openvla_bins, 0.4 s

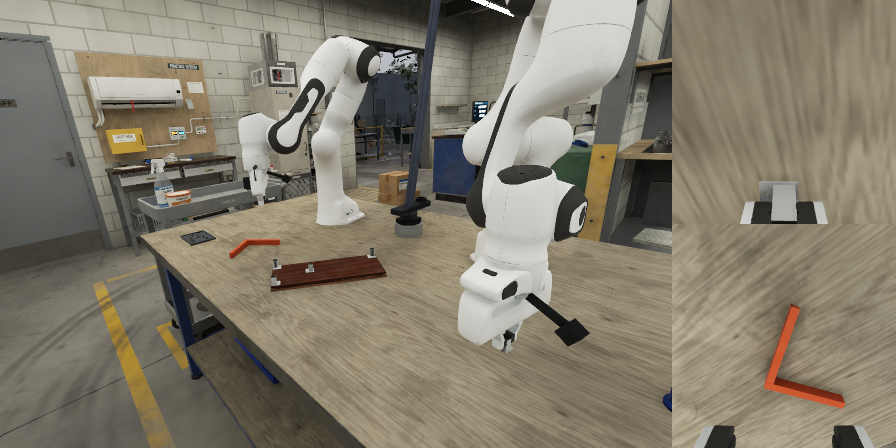R -260 -86 1118, 6 95 31, 14 29 -95, 55. L 287 193 542, 6 95 30, -86 20 -47, 12. Camera 1168, -7 -95 -30

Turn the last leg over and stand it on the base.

128 128 128 128 128 128 177 99 102 170 124 84 115 28
